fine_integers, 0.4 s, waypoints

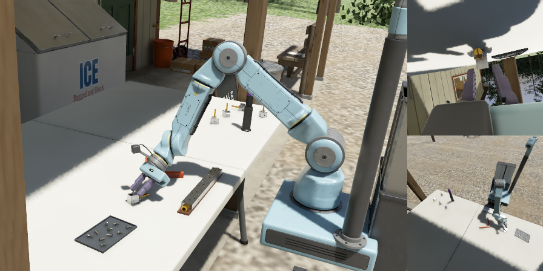R 587 229 41, 35 71 -61, -90 44 1, 29. Base. Camera -8 1356 720, 30 -88 -36, -93 -35 9
58692,22896,4103,-12094,19565,5997,2876,0,0,0

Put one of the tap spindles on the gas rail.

58981,23546,2679,-12094,19564,5995,2876,0,1,0
